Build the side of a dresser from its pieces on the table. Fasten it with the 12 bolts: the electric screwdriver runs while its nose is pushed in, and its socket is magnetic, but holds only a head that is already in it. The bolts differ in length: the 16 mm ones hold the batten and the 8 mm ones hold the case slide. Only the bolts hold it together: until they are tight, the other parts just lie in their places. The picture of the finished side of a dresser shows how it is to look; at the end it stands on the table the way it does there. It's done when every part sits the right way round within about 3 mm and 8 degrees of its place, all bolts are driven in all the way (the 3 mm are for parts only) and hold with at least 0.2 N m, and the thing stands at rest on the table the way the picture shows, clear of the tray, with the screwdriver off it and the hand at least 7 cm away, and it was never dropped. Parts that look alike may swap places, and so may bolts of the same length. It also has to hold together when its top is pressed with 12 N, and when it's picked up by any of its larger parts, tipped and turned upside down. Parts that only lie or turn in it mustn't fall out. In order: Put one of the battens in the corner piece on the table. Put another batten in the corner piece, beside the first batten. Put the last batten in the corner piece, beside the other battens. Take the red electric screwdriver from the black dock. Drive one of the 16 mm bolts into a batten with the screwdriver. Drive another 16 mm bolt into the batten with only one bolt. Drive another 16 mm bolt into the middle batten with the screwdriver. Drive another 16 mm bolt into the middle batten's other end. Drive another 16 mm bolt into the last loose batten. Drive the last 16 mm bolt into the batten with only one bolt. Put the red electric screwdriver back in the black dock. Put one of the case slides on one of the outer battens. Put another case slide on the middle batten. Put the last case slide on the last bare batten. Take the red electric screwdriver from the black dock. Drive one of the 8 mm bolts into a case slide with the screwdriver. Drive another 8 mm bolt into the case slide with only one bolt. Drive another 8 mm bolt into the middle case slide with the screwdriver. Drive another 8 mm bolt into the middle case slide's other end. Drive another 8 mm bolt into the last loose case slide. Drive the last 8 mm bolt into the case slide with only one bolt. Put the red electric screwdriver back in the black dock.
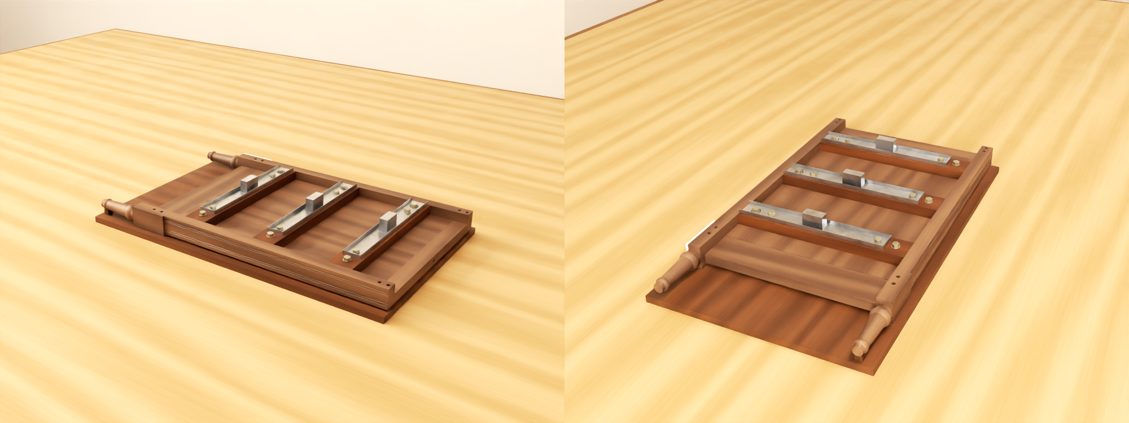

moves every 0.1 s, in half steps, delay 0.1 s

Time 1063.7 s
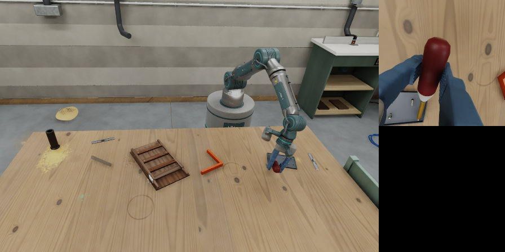C534 R603713469474595485406478528032e599606560

R499480498
R500488500
hold
hold
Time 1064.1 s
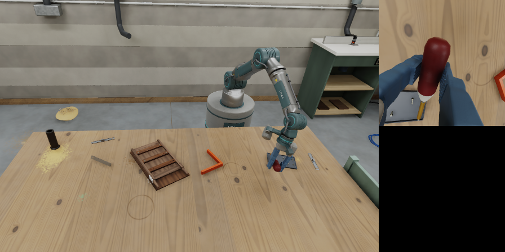C534 R603711468474595485406478528032e599606560

hold
hold
hold
hold
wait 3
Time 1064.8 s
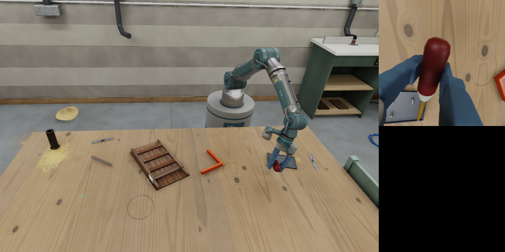C534 R603711468474595485406478528032e599606560

hold
hold
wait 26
R499494503
R496482502
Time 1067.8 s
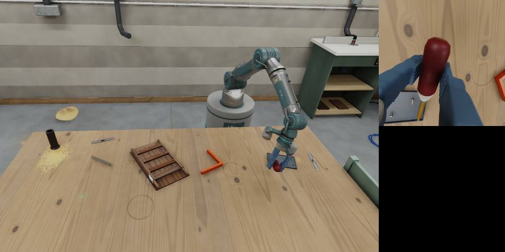C534 R603711468474595485406478528032e599606560

R492468502502502499500
R477452503501506502500
R457444505501512506500
R435440506500520512500
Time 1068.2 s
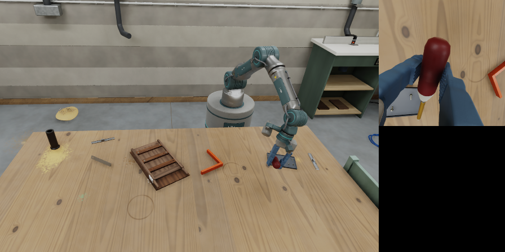C534 R598703468471595487408476531032e597603562

R416440508499526514500
R403440511497528517500
R397442512498528517500
R400446515496526517500
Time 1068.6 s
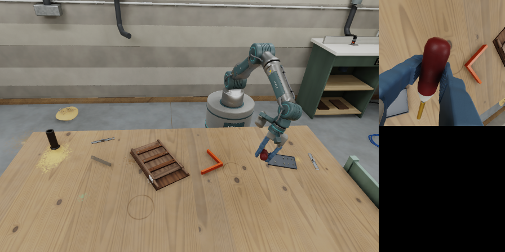C534 R582693470461592492417469546032e593601563

R403448514496526518500
R405448515496528520500
R405448515495528519500
R402452515495526518500
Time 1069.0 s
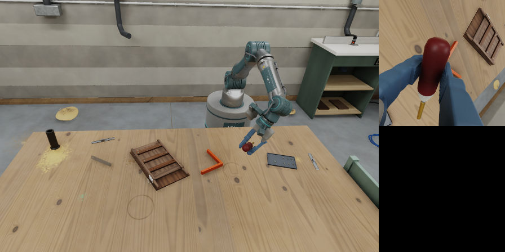C534 R559681472447585499435460564032e586599564

R400456515493526519500
R398458516493528521500
R398458518491528523500
R399456519490528524500
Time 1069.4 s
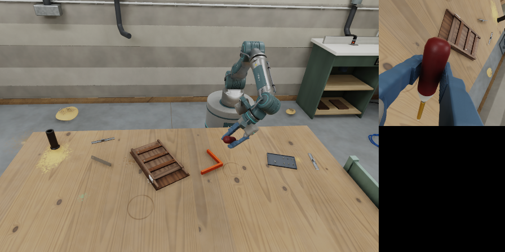C534 R537673475436577506455456577032e580599563

R400456520491528526500
R401458523490528526500
R406462525488528526500
R408462525487528528500
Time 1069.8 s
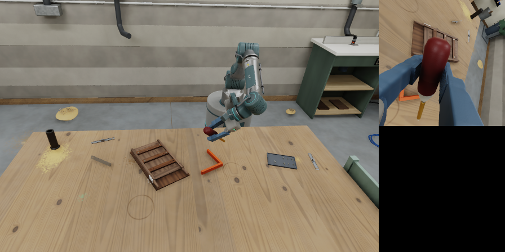C534 R516665479425565515480456588032e573601562

R412466526486528530500
R417472525485528531500
R425474525485526531500
R430480527484526532500
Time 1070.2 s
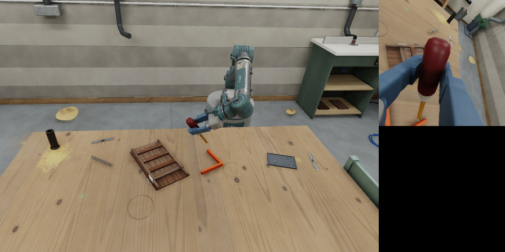C534 R498659484417550525507465593032e567605559

R437488526484526533500
R442498525484526536500
R449508525482524538500
R460522523482522537500
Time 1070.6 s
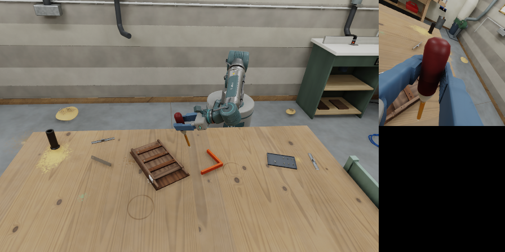C534 R487659489413535535529479593032e563610556

R473534522483520536500
R484544516487516528500
R492544512492510518500
R494538507495506509500
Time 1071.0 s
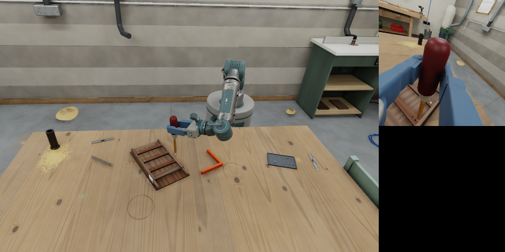C534 R481668492412518545545498589032e559621550

R497532504497502504500
R501518502
R504504503
hold
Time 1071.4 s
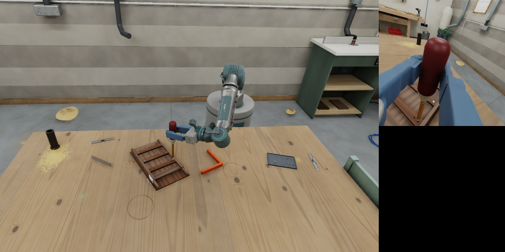C534 R480673493412517545546500589032e558624548

hold
R501496502
hold
hold
hold
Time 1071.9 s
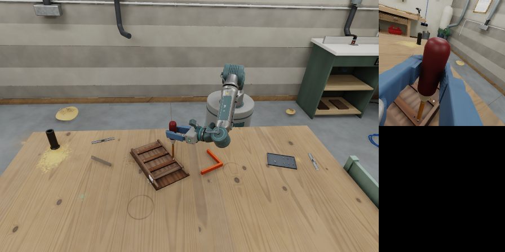C534 R480674492413517545546500589032e558624548

hold
hold
hold
hold
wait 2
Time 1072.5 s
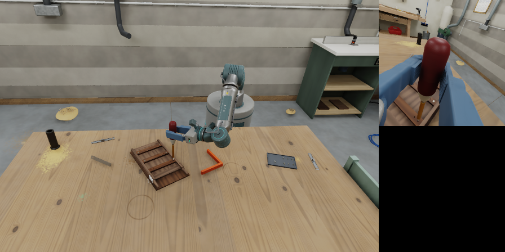C534 R480674492412517545546500589032e558624548

hold
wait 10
R502496504498500501500
hold
hold
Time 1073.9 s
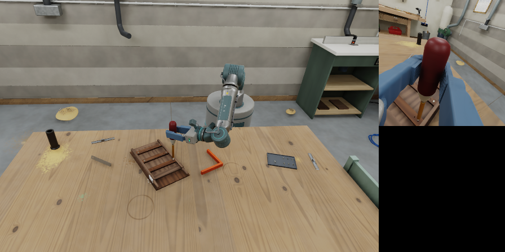C534 R480674493412517545546500589032e558624548

hold
hold
hold
hold
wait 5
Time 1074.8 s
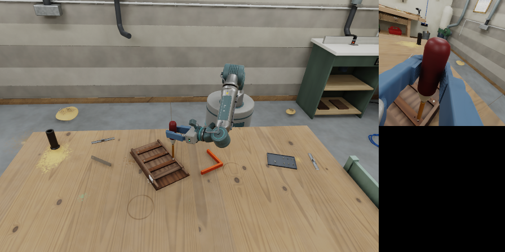C534 R480674493412517545546500589032e558624548

hold
hold
hold
hold
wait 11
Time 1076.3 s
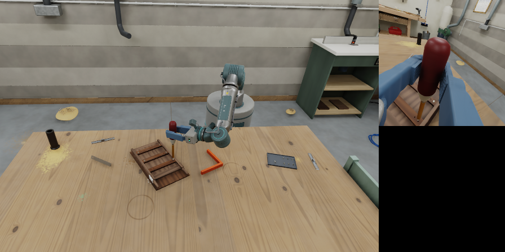C534 R480674493412517545546500589032e558624548

hold
hold
hold
hold
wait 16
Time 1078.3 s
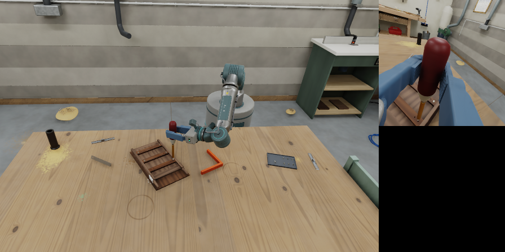C534 R480674493412517545546500589032e558624548

hold
hold
hold
hold
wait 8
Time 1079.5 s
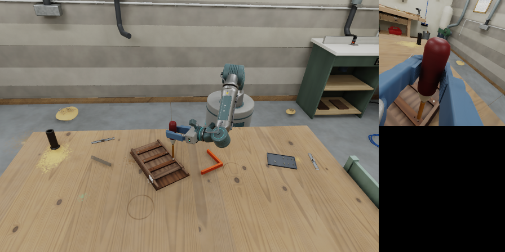C534 R480674493412517545546500589032e558624548

hold
hold
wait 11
R501498502
R499502503
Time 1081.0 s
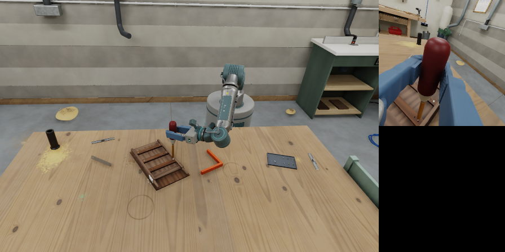C534 R480674493412517545546500589032e558624548

hold
hold
hold
hold
hold
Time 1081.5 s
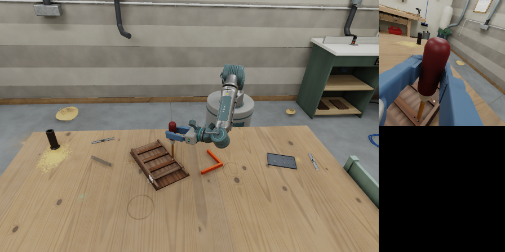C534 R480674493412517545546500589032e558625548

hold
hold
hold
hold
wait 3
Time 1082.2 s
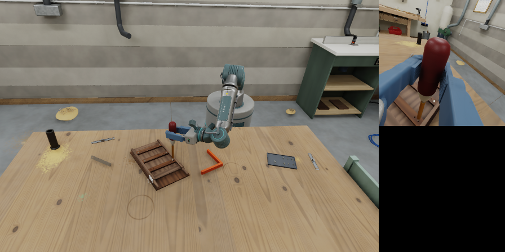C534 R480674493412517545546500589032e558625548

hold
hold
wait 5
R504496503
R505498504500500500500
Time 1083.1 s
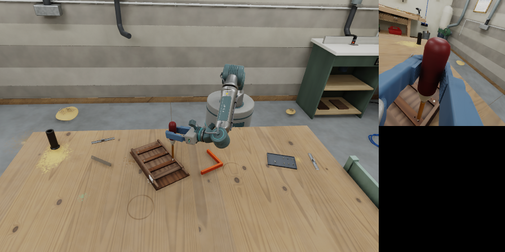C534 R480674493412517545546500589032e558625548

R504498503
R501498502
R501498502
R502498504
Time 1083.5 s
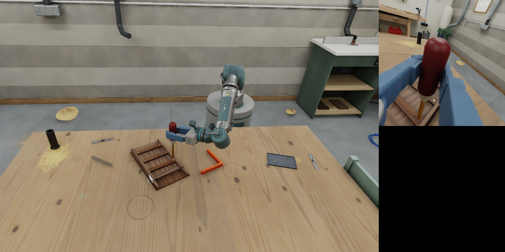C534 R480675493413517545546500589032e558625548

R504498503
R504500503
R502502504
R502502504
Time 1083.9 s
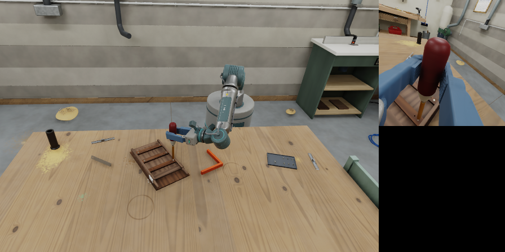C534 R480676493412517545546500589032e558625548

R502502504
R502502504
R501502502
R501500502
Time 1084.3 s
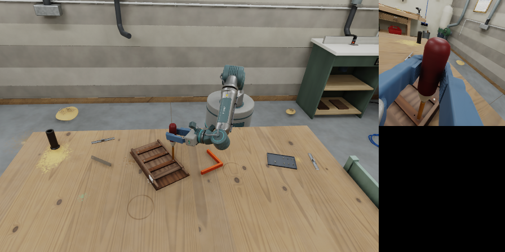C534 R480677493412517545546500589032e558626547

hold
hold
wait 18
R502500504
R502504504
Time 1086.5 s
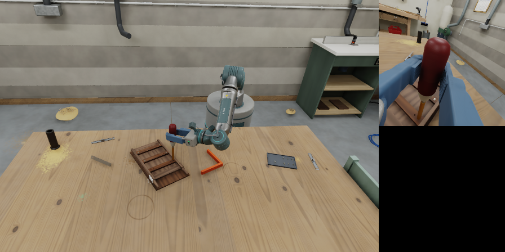C534 R480678493412517545546500589032e558626547

R502506504
R501508502
hold
hold
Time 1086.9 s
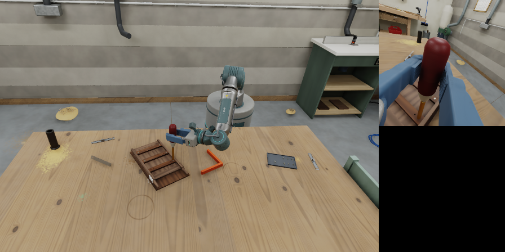C534 R480678493412517545546500589032e558627547

hold
hold
hold
R502504504
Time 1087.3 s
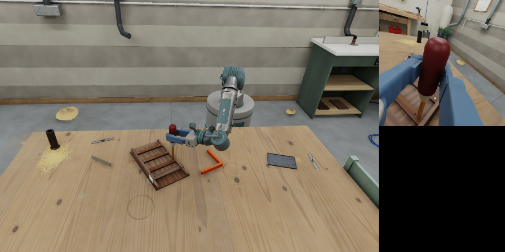C534 R480678493412517545546500589032e558627547

hold
hold
R501504502
hold
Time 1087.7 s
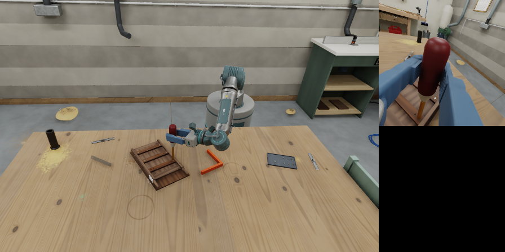C534 R480679493412517545546500589032e558627547

hold
hold
hold
R502504504
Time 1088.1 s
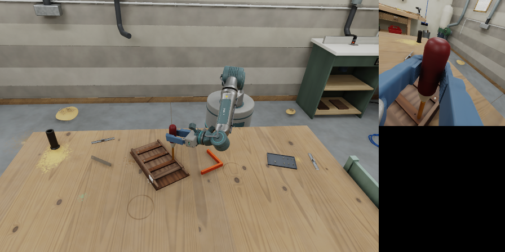C534 R480679493412517545546500589032e558627547

hold
hold
R501504502
hold
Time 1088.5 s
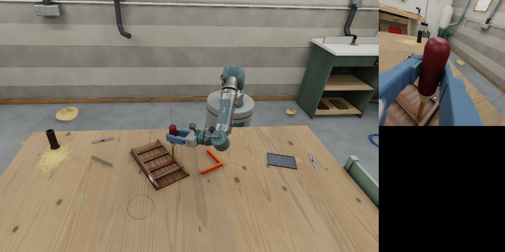C534 R480679493412517545546500589032e558627547

hold
hold
hold
R502504504
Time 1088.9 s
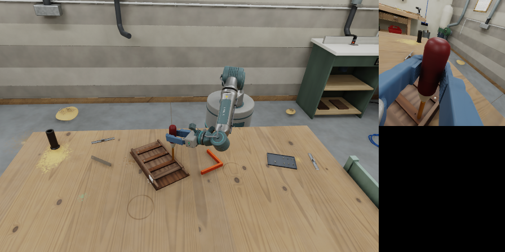C534 R480679493412517545546500589032e558627547

hold
hold
R501504502
hold
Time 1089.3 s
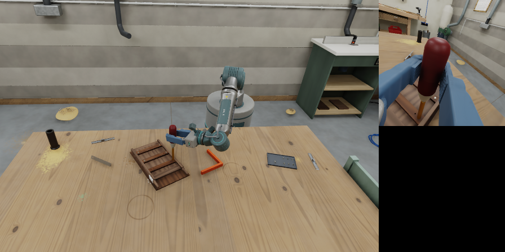C534 R480679493412517545546500589032e558627547

hold
hold
R502504504
hold
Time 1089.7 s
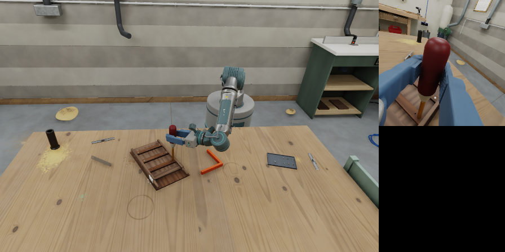C534 R480679493412517545546500589032e558627547

hold
R501504502
hold
hold
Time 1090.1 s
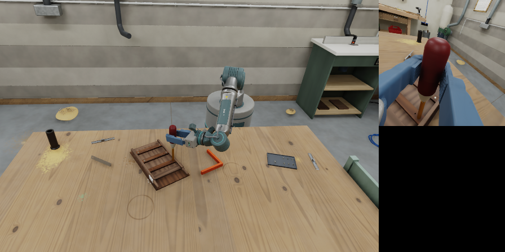C534 R480680493412517545546500589032e558628547

R502504504
hold
hold
R501504502
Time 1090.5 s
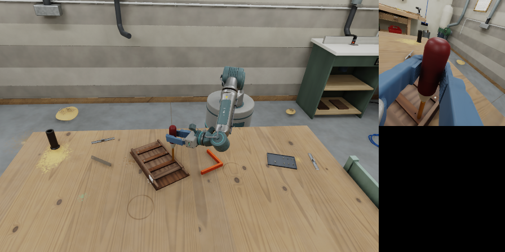C534 R480680493412517545546500589032e558627547

hold
hold
R502504504
hold
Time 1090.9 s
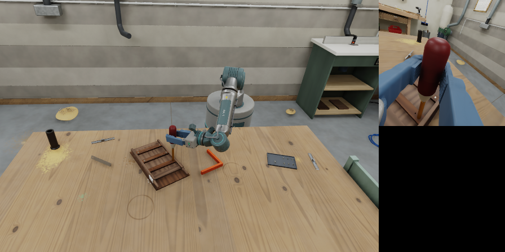C534 R480680493412517545546500589032e558627547

R502504504
hold
hold
hold
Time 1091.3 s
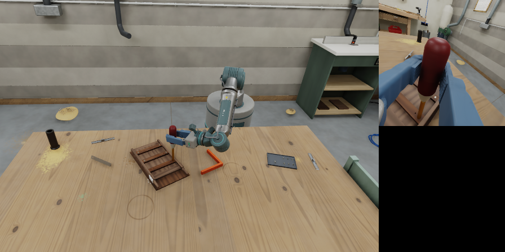C534 R480680493412517545546500589032e558628547

hold
R501506502
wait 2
R502504504
hold
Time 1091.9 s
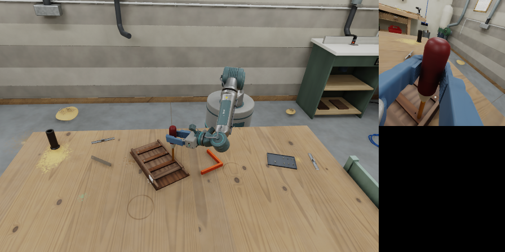C534 R480680493412517545546500589032e558628546

hold
hold
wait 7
R501502502
R501500502
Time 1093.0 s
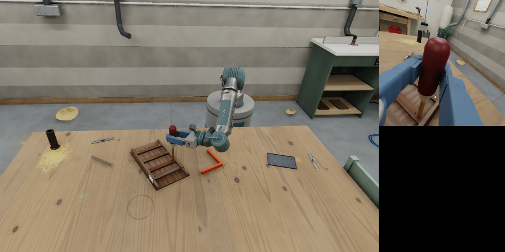C534 R480680493412517545546500589032e558628547

R501498502
R500498504
R497498506498500496500
R490500507495500491500
